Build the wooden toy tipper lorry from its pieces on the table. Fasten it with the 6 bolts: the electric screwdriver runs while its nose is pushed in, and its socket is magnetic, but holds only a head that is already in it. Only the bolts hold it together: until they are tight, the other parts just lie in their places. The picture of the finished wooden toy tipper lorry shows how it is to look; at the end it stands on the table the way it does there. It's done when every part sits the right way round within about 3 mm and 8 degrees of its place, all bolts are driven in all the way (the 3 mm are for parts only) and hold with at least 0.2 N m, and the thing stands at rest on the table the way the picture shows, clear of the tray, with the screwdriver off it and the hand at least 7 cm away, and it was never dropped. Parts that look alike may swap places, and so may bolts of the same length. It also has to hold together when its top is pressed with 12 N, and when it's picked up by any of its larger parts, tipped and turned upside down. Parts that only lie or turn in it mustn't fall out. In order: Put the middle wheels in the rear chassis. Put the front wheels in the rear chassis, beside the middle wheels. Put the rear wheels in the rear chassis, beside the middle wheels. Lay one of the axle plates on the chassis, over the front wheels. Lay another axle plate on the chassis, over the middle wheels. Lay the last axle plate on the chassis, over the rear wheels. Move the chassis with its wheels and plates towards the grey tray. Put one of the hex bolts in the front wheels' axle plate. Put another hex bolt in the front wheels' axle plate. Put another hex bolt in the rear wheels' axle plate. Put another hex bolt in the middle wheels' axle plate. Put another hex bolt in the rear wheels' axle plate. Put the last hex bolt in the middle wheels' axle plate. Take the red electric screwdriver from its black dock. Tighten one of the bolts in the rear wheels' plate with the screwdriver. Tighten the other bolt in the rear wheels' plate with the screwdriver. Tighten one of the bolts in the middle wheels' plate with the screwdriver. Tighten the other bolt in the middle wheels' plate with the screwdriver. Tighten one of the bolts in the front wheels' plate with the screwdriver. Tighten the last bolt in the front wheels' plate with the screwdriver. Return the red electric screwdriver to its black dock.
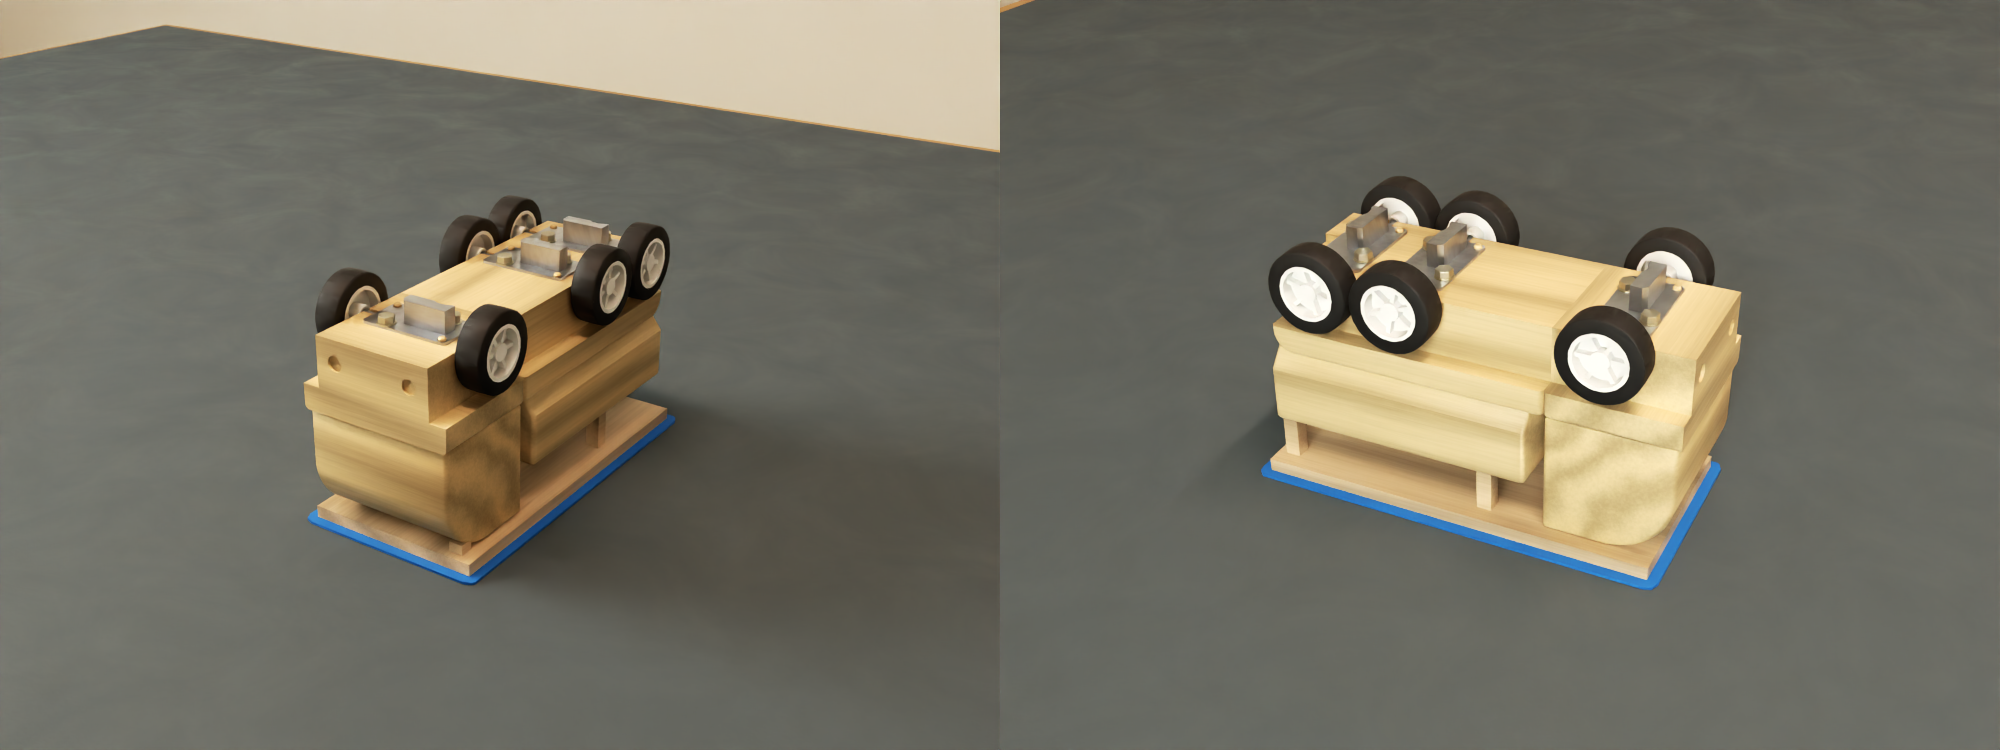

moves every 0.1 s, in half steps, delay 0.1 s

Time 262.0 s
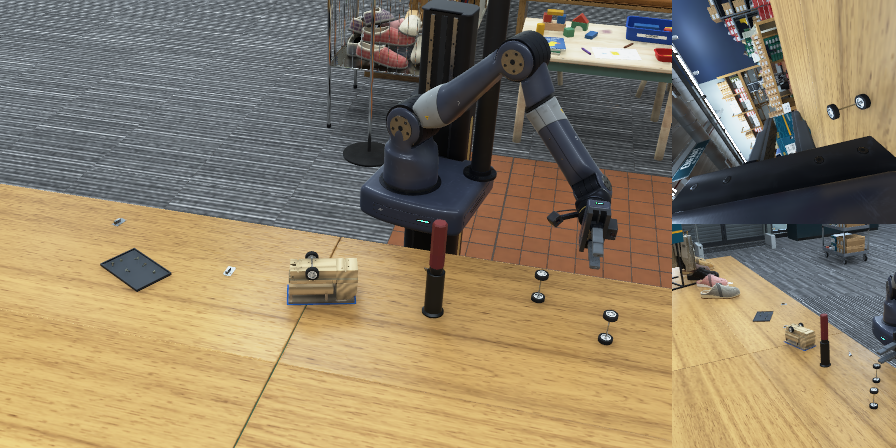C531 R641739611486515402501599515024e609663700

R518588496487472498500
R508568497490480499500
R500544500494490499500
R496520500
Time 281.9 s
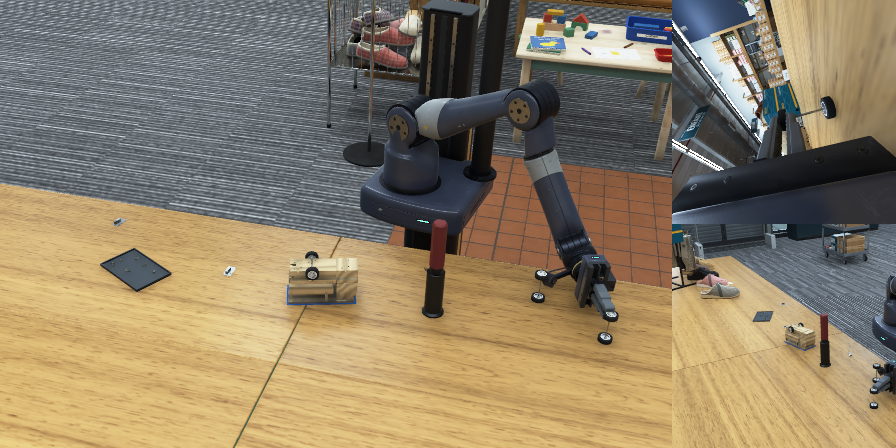C531 R647760598509505401499600505009e613683685

R487458498500514486500
R479448497502524473500
R460438492501536460500
R439434486500546451500
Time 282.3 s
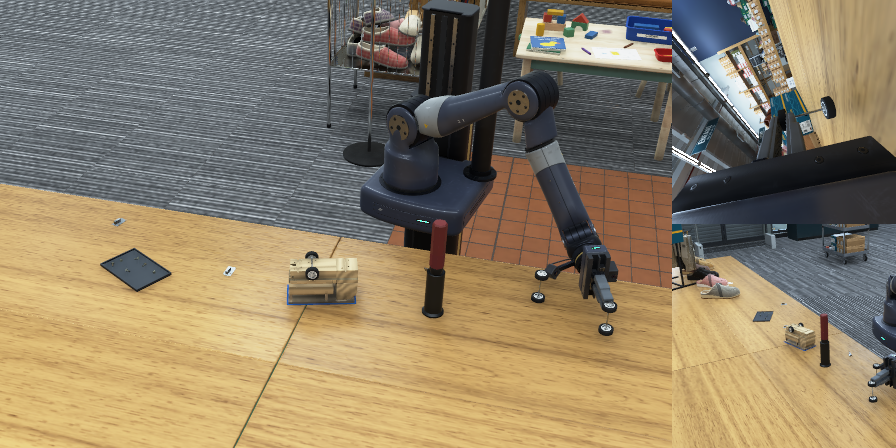C531 R645753597499506400511599505009e612678688

R426442483497550446500
R420454484491552444500
R416468486488554446500
R412478491487554445500
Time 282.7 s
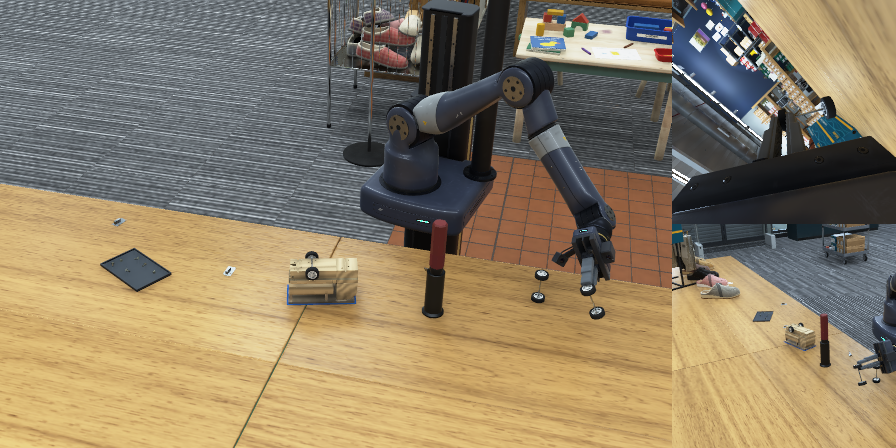C531 R630740594467510406549587492009e609672689

R414488494483554447500
R420492496480556449500
R423496498479556452500
R428498502476556454500
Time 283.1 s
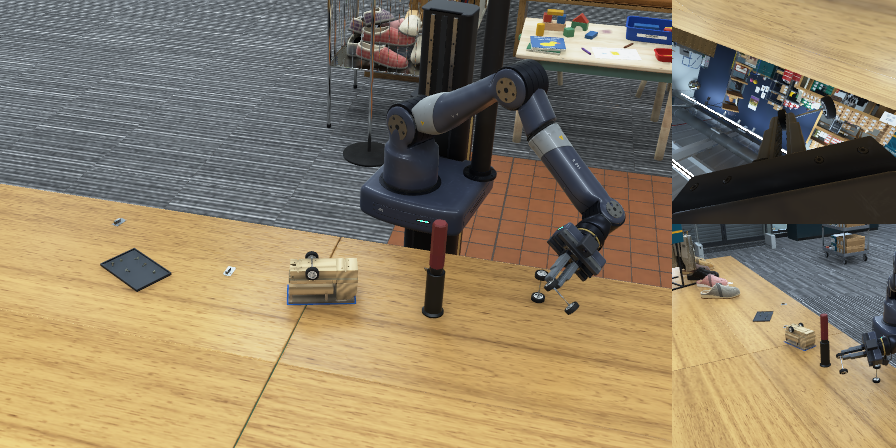C531 R611737592437520425569558457009e605672686

R430500505473558456500
R430500505472558459500
R434500508471558461500
R438500510470560462500
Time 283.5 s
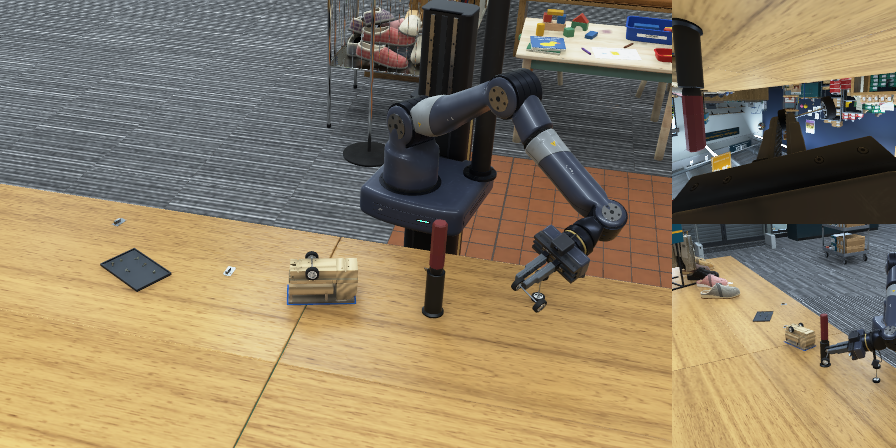C531 R596737592419533452556523420009e601675680

R439500512469560465500
R439502512468562468500
R441504515468562471500
R442506517468564471500
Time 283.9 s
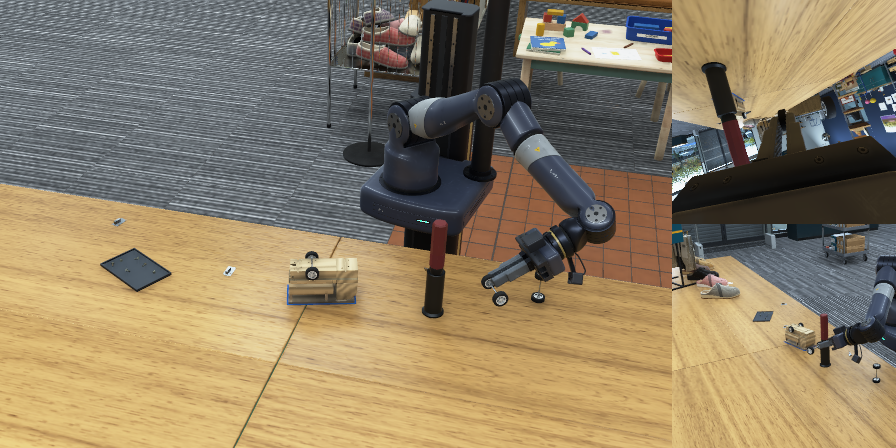C531 R582738595414548482516491402009e594678674

R443504519467564473500
R442502520469566477500
R443502521470568478500
R444506520470568478500
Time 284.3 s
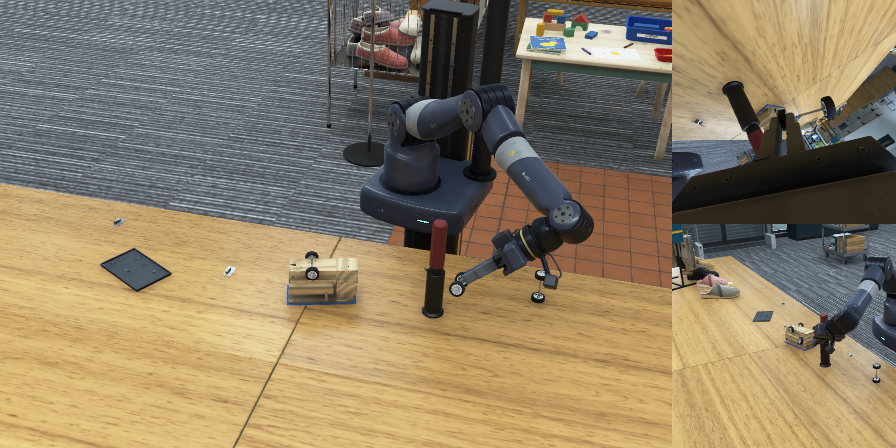C531 R570739598423563509464469412009e584679669

R446506519471568480500
R444504520472570482500
R444502520473570484500
R446500524476572484500
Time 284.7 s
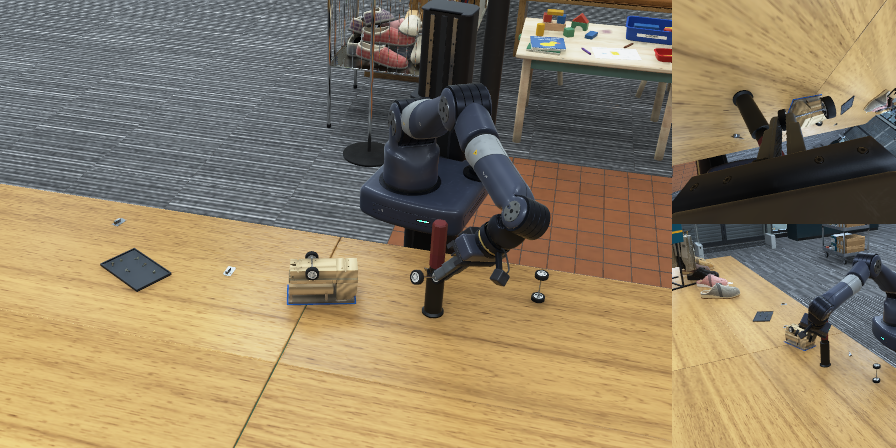C531 R558741602444578529422462451009e572676666

R446498524479572485500
R445498522479572485500
R446498524481574484500
R447498528483572484500
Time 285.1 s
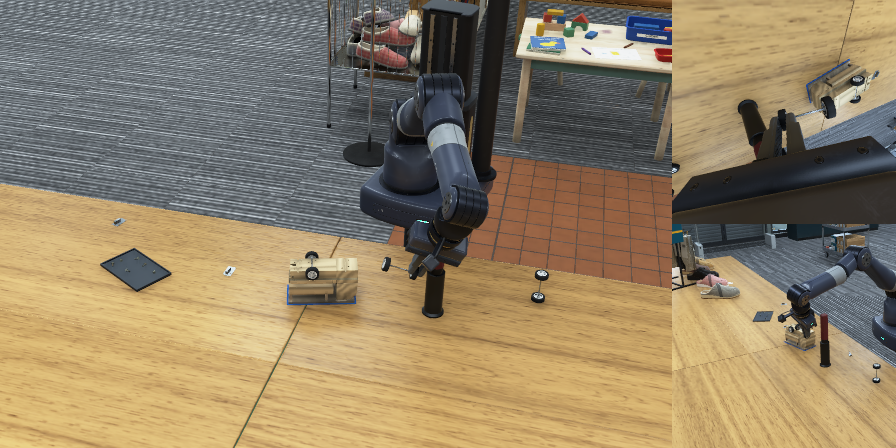C531 R546742607473589537406468507009e558671668

R443500530486574485500
R442500529488574484500
R439498531489574483500
R437496535490574480500
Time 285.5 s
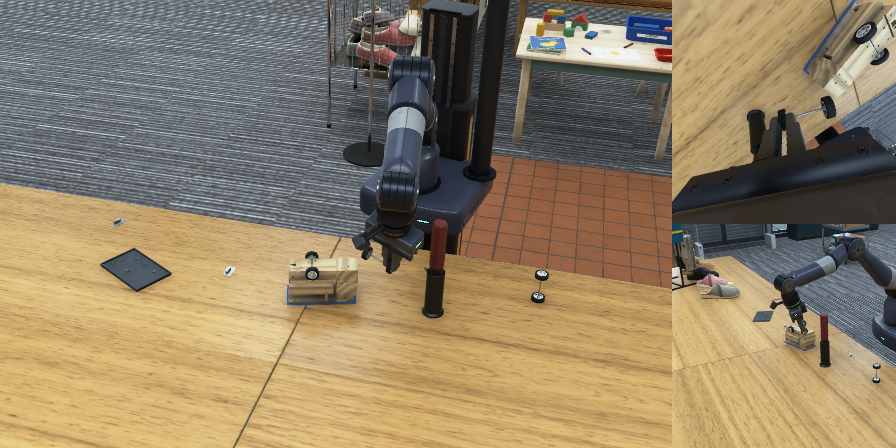C531 R534742613505594533422482561009e543663674

R434500538492572479500
R433504539495568480500
R435510540495562480500
R443516538496552482500
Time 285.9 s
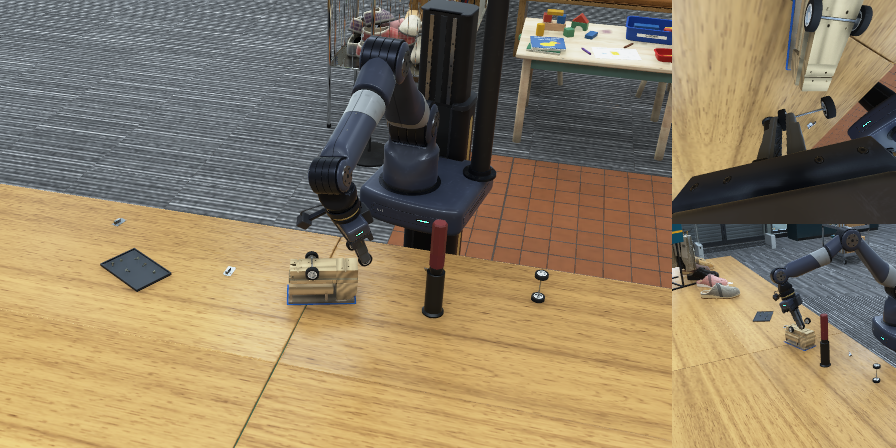C531 R520743620533593517465495593009e530657683

R463520528499536487500
R479524515500522493500
R493518507501510497500
hold
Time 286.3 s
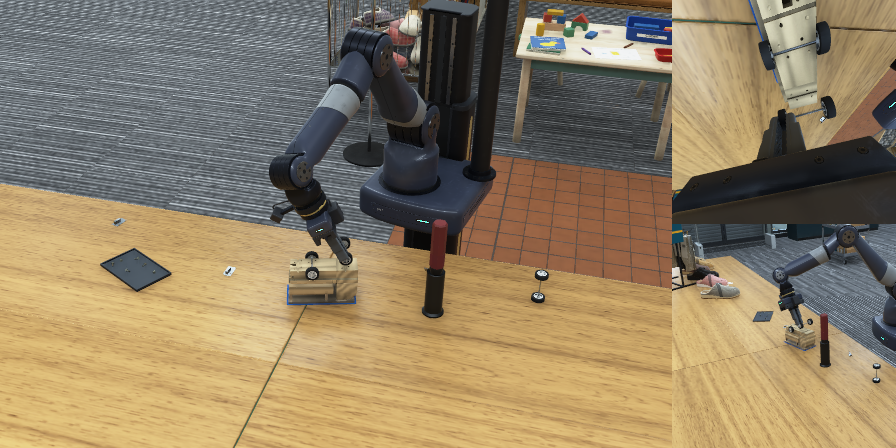C531 R511747626546589504494499600009e522656689

hold
hold
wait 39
R501500502499500503500
R502502503498500508500
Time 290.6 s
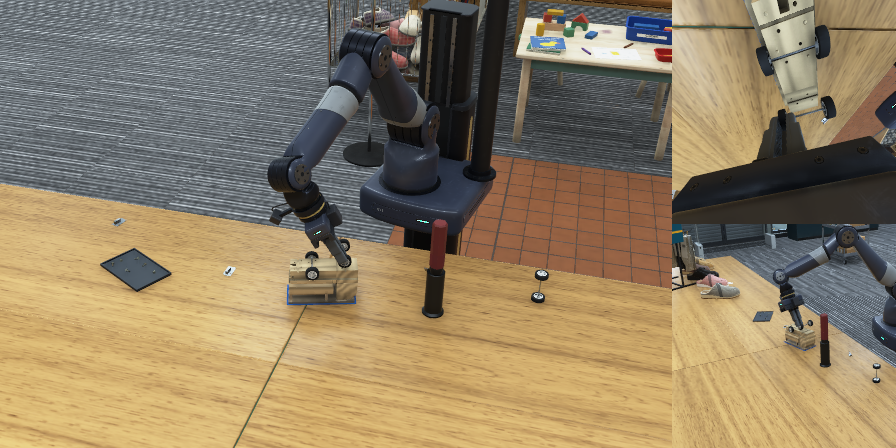C531 R511748626547588503495499600009e521656689

R504504502498500520500
R504508502498500534500
R505508504497500544500
R505506504497500544500
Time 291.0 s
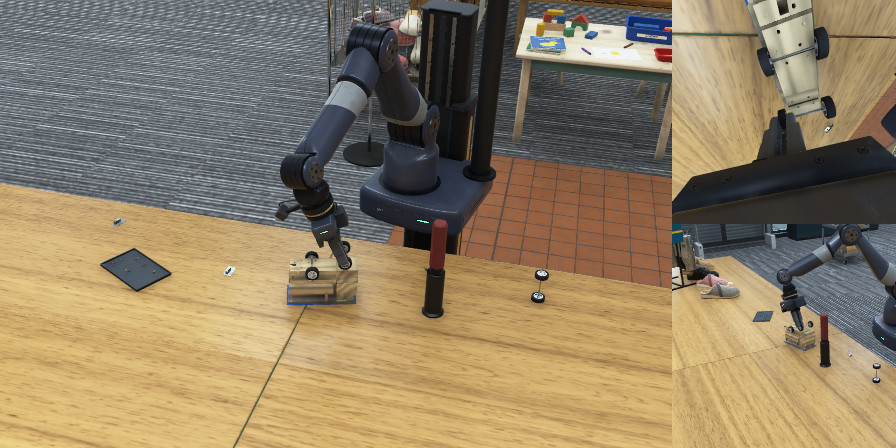C531 R511750626533594502495499600009e526652690

R504506502498500542500
R502506503498500532500
R502502503498500520500
hold
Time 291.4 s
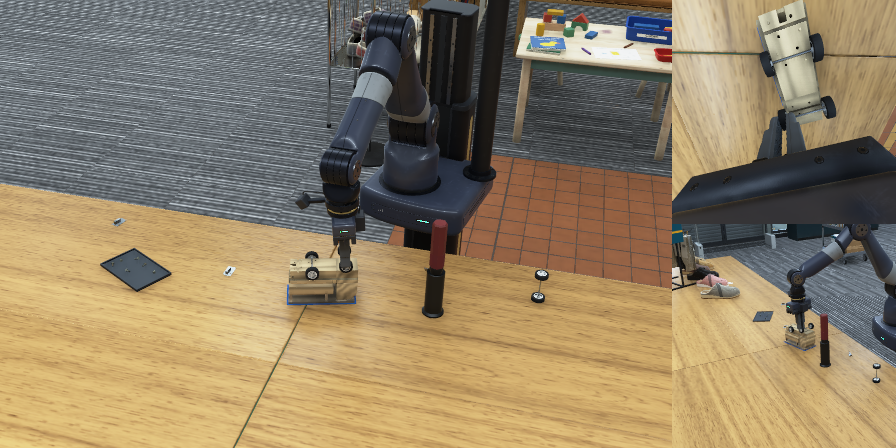C531 R512752627503600501495500600009e535647693

hold
hold
hold
hold
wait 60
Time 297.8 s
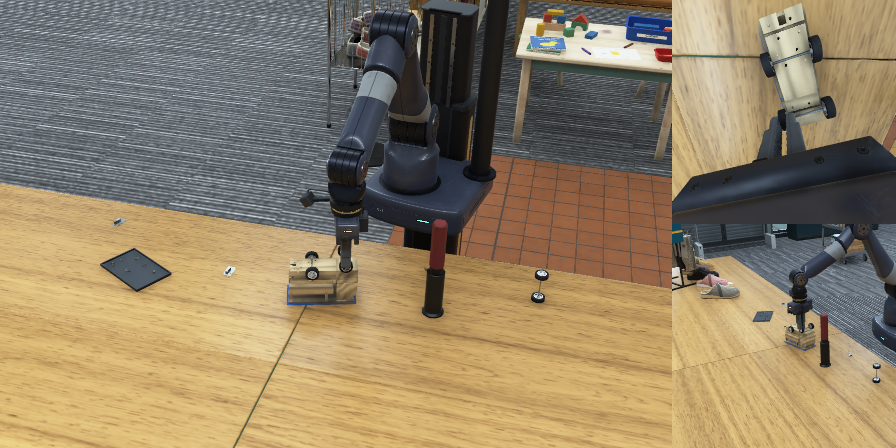C531 R512752627500600500495500600009e536647694

R499502503506500501500
R499506503513502502500
R500506500514502500500
R502506499514500500500
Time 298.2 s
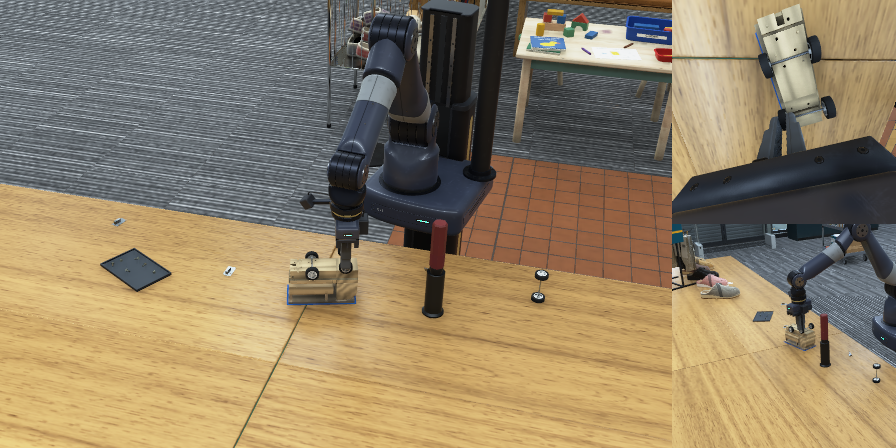C531 R512753627499600506496494600009e536648692

R503508501
R501510502
R499508503
R498506501
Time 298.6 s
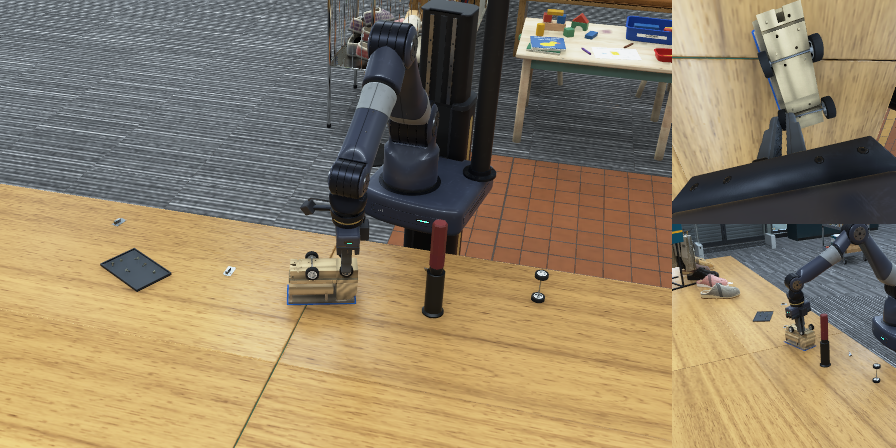C531 R512755626499599511495489599009e535651688

R499502503
R500500507
R500500507496500500500
R499502503492500498500
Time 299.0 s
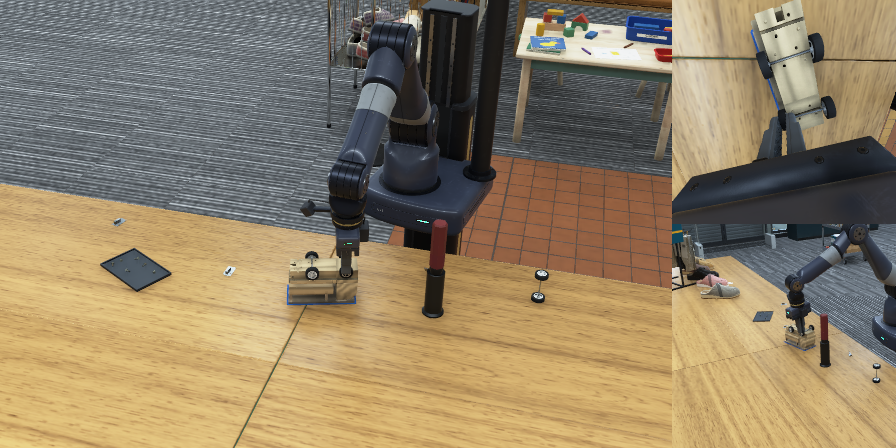C531 R512755627499599510495490599009e535651688

R499502503487502498500
R501502502486502500500
R501500502491500501500
hold
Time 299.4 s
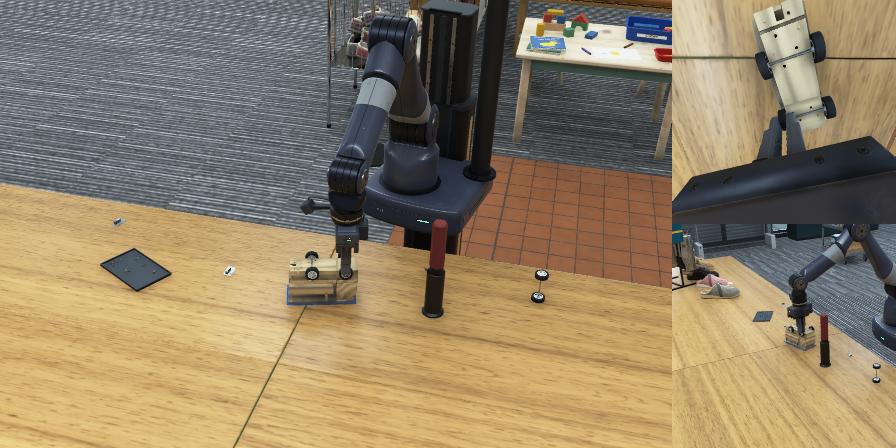C531 R512756627500600502496498600009e535649691

hold
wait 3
R501498502499500498514
R501498502499500498508
hold
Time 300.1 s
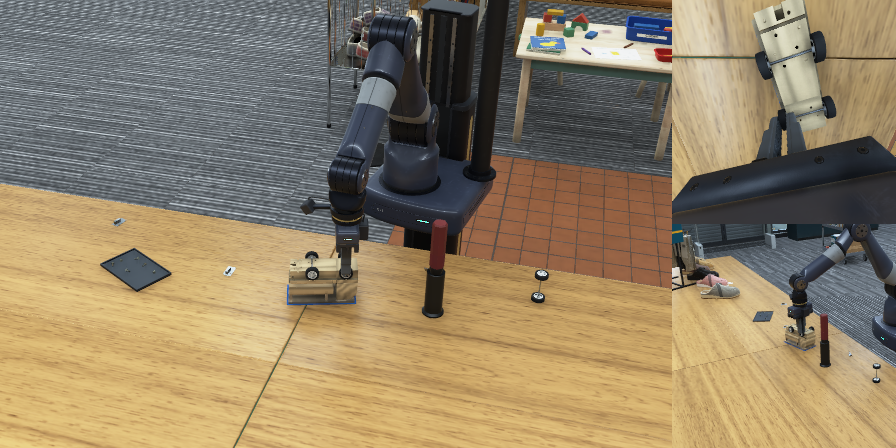C531 R512756627500600501496499600015e535648692

hold
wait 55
R498492501
R498482501
R501472502498498501500
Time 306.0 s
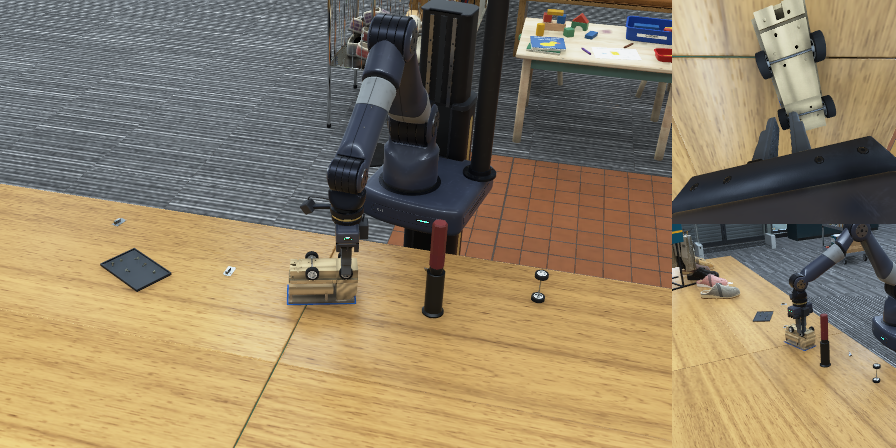C531 R512756627500600501496499600017e535648692

R504458502496496500500
R507434503487490498500
R514416503480484498500
R529408501477480498500
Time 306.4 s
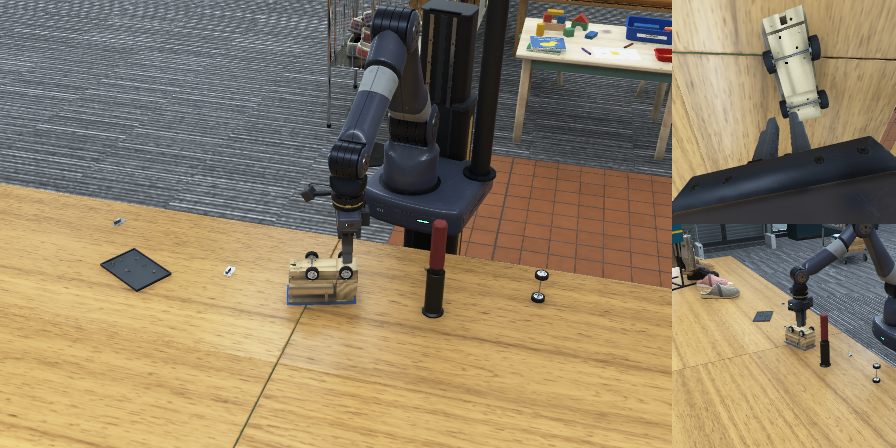C531 R513746627500600496492504600017e537644698

R548408498474478495507
R567416498470476493500
R580430500469472491500
R588446502468470489500
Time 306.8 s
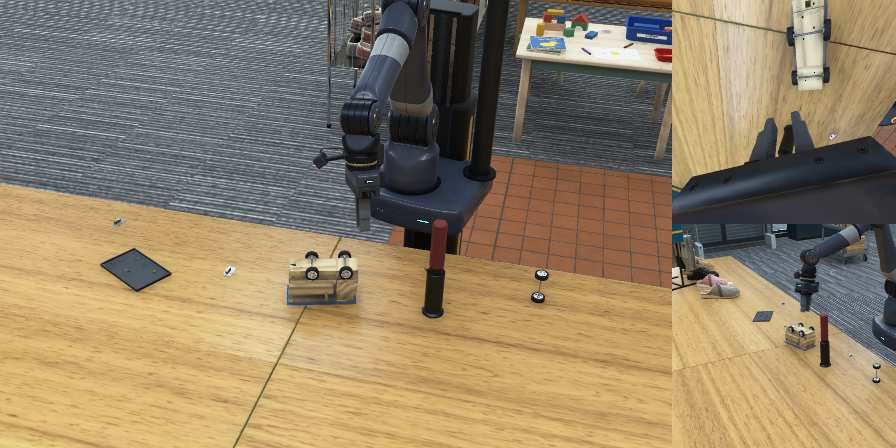C531 R523727626506597476476524594024e544635714

R599458504465470486500
R605472510466470483500
R609482513467468481500
R609488513467468478500
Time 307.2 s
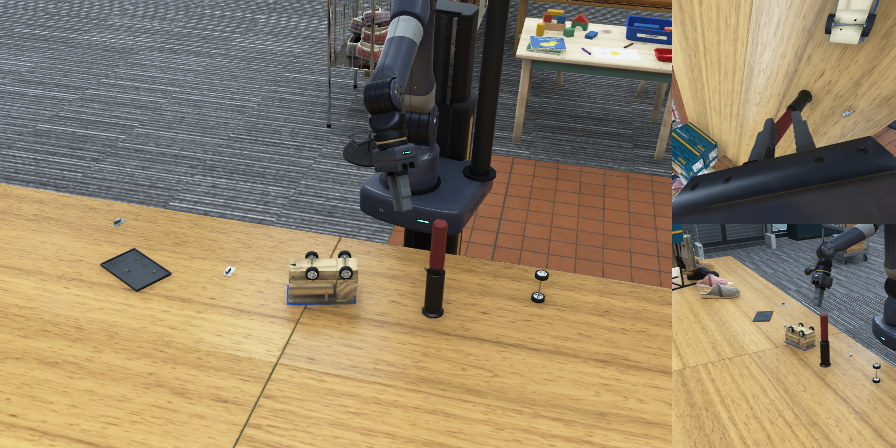C531 R545717627522587456460549577024e550631728

R611494511468466475500
R610502510470466474500
R610510510471466473500
R608522511472468470500
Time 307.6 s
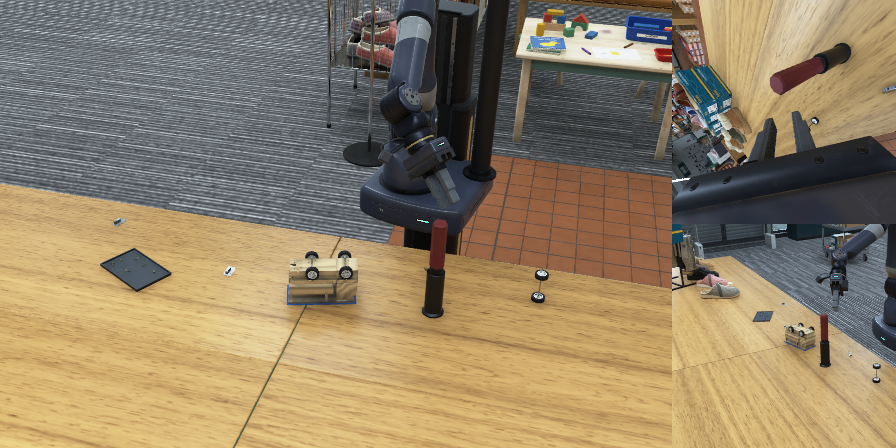C531 R569716629548569446454572551024e552630732

R600534513474468469500
R588548513478468469500
R577562514480470468500
R561576511480470468500
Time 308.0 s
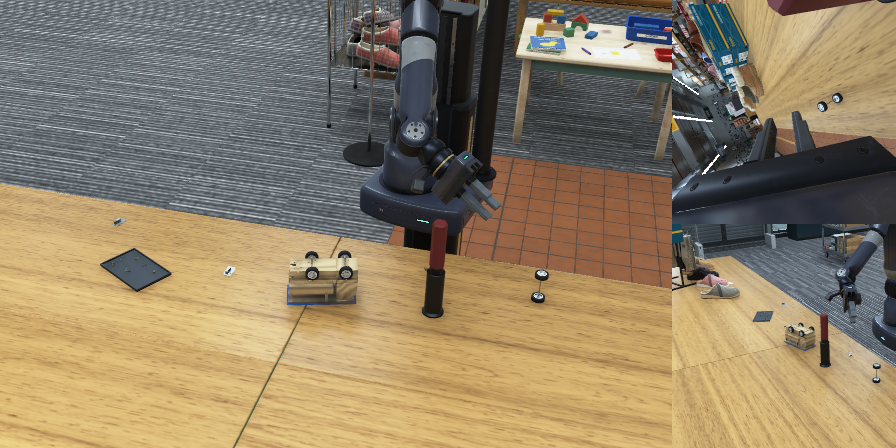C531 R591723632574545450463589526024e552633718

R547586511483472468500
R534590509487474471500
R523592511490476473500
R514586510492480476500
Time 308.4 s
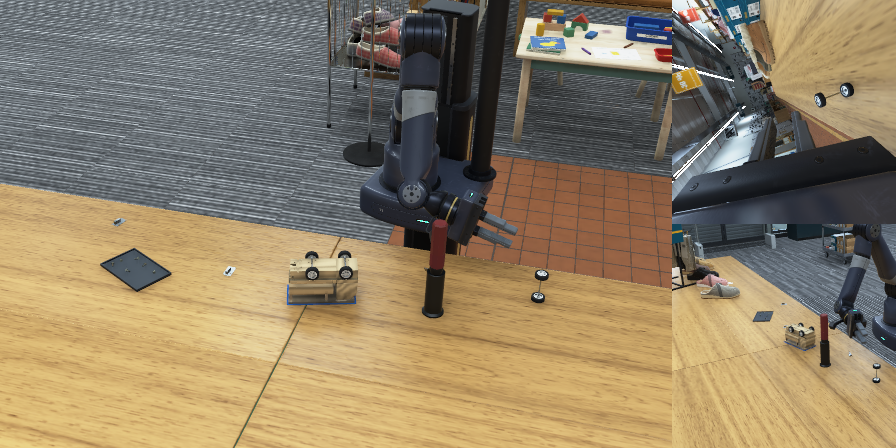C531 R603741634591520463481598507024e551650686

R508578509495484480500
R504556507497490488500
R502536503
R502516503499498498500
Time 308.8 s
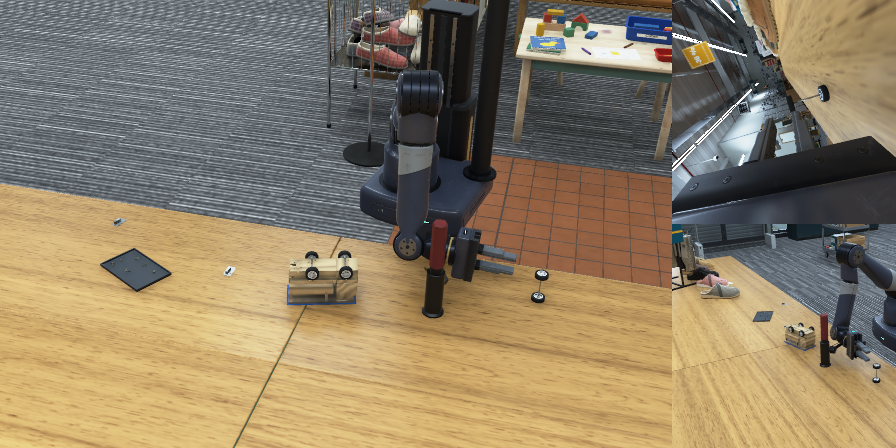C531 R605758636596505474495600502024e549671667

R499502503
hold
hold
hold
hold
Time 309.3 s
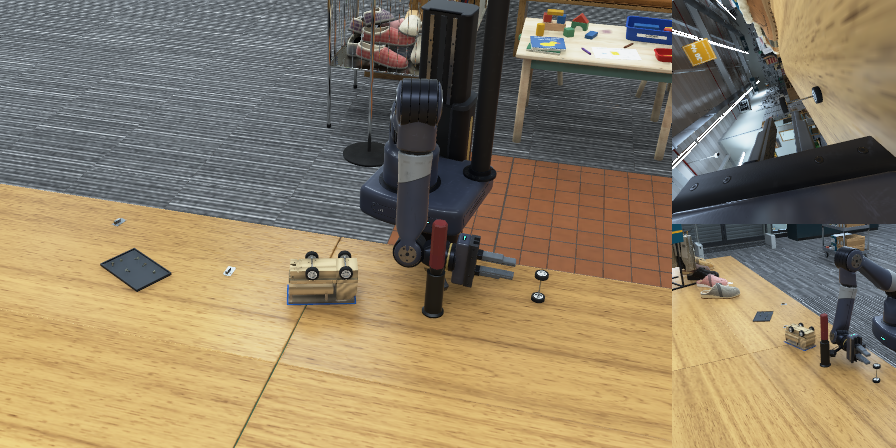C531 R605760636597505475496600501024e549674666

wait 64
R509498499
R523500495
R537500491
R543498490
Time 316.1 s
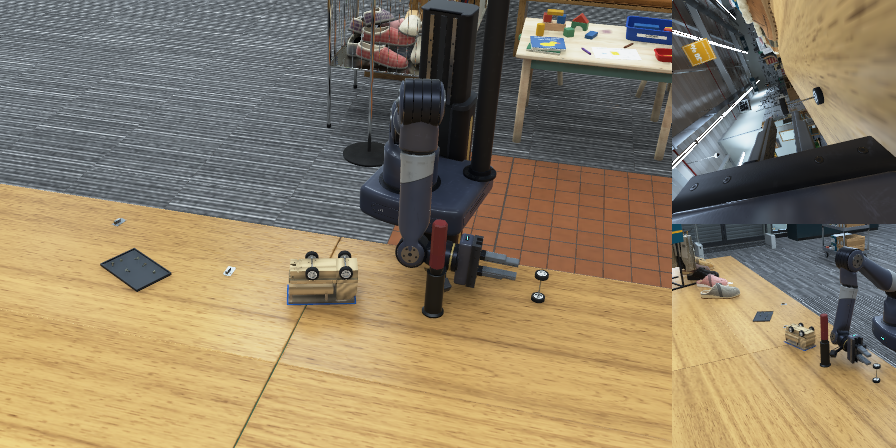C531 R608760635597505475496600501024e551674665

R541498491
R536502494
R524502497
hold
